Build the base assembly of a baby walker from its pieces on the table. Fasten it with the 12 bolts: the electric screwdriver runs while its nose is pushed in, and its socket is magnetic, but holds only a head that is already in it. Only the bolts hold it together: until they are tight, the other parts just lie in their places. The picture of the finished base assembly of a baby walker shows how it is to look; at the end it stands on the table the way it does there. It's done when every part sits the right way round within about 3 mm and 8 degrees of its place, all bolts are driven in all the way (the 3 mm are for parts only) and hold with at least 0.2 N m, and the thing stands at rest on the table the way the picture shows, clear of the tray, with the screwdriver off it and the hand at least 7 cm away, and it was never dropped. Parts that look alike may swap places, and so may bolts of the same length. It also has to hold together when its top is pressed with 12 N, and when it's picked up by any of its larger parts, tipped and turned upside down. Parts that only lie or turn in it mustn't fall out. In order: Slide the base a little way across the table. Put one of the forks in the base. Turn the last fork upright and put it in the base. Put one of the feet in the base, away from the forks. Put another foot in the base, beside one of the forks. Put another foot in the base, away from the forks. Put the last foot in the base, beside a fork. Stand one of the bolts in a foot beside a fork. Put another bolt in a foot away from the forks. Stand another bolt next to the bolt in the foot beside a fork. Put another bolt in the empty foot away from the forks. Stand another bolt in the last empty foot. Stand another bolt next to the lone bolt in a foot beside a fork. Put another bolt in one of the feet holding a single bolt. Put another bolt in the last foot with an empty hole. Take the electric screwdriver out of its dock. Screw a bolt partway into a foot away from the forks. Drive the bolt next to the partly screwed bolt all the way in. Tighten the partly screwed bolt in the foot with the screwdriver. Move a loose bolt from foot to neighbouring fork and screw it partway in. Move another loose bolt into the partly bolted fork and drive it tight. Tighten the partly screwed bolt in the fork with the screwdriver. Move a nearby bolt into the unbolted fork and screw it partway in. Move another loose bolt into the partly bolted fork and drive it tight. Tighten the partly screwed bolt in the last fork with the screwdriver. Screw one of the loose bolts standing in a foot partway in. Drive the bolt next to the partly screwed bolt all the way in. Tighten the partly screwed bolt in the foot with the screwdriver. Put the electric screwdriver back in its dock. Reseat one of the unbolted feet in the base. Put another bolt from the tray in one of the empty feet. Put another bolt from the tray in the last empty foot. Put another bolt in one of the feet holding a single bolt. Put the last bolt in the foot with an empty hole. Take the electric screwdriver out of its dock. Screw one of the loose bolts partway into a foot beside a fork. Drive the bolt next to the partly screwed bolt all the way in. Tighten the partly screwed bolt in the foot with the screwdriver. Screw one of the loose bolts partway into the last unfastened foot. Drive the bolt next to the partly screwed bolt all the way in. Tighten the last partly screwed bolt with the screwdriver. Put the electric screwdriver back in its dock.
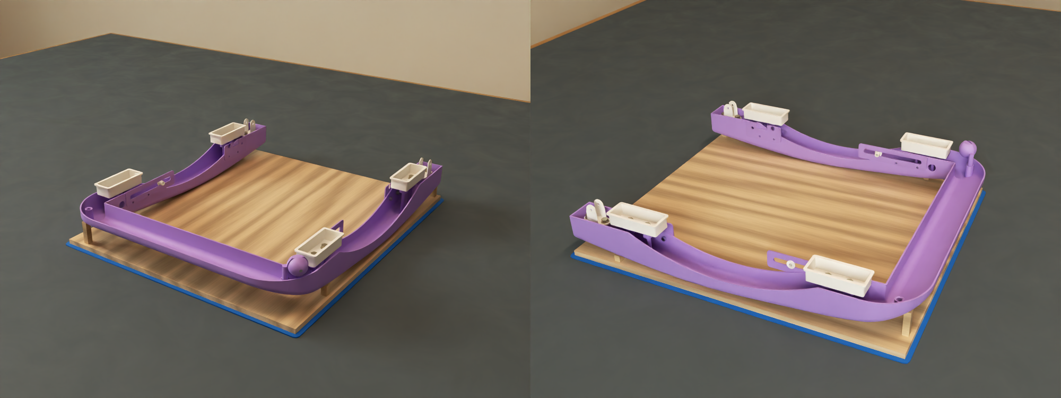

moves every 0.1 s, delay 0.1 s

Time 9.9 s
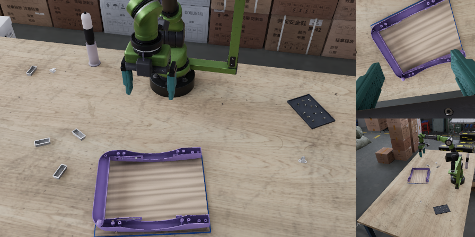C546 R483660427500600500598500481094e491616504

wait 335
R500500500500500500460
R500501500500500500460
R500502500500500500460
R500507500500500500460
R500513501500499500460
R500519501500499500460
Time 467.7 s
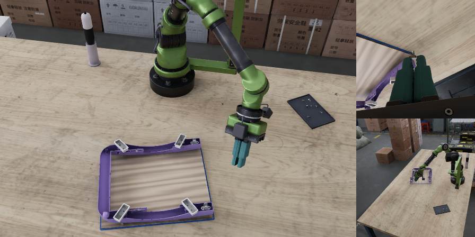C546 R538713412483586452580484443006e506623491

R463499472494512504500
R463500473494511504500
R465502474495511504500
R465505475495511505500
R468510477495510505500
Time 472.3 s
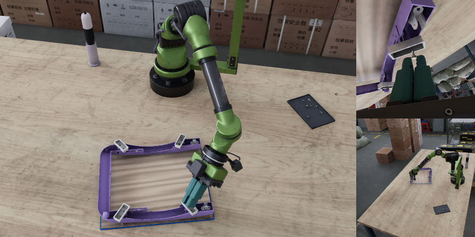C546 R506723388455574450558481421006e507636476

R501504499498501503500
R501506499498501504500
R501506500
R501504500499500501500
hold
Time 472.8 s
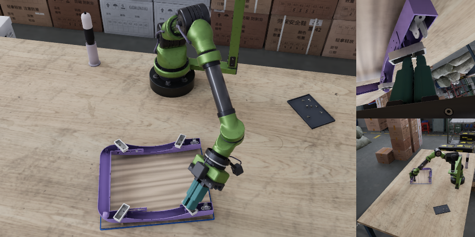C546 R506725388451571449558482420006e510638475

hold
hold
hold
Re503499501
hold
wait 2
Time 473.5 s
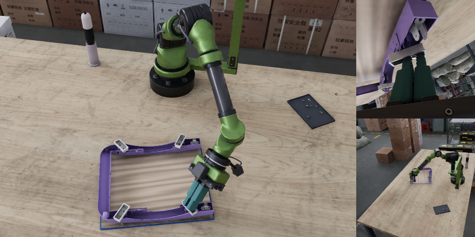C546 R506726388451570448558482421006e511638475

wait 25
R500501500
R500502500
R500502500
hold
R500501500
hold
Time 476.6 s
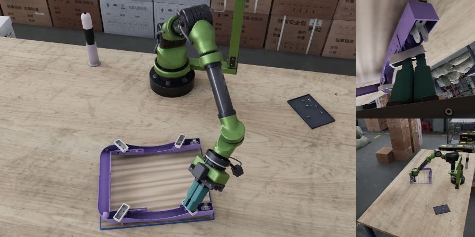C546 R506726388451570448558482421006e511639475

hold
hold
hold
Re507500503
hold
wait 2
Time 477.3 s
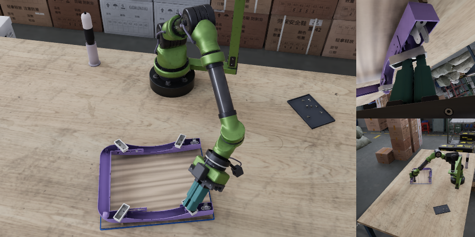C546 R506727388451570448558482421006e513639476

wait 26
R500499500
R500499500500500501500
hold
hold
hold
